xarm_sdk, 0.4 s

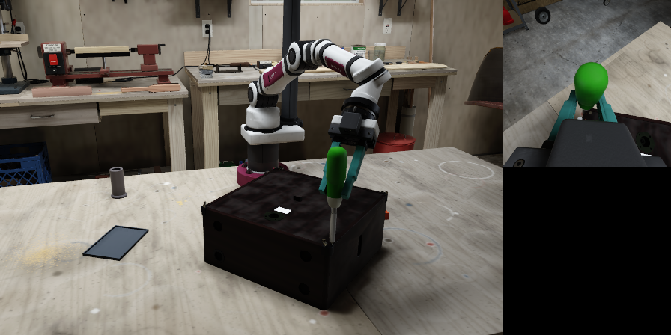R 667 -63 249, 50 -50 -71, -70 -71 0, 29. Camera 1333 -389 553, -91 24 -34, 26 97 0
arm.set_servo_cartesian([666.9, -62.8, 248.9, 179.9, -44.8, -44.5])
arm.set_gripper_position(310)

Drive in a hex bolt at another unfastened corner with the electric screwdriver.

arm.set_servo_cartesian([667.6, -64.0, 248.8, 179.7, -45.0, -44.4])
arm.set_gripper_position(0)
